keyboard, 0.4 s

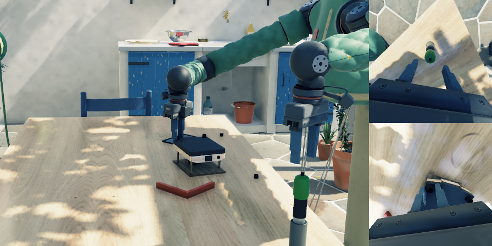R -17 490 1835, -1 100 1, 63 0 77, 24. L 271 340 1123, 0 100 0, -68 0 -73, 60. Camera 593, 0 24 97, 100 -2 0

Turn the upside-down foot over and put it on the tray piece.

R> a1 r11
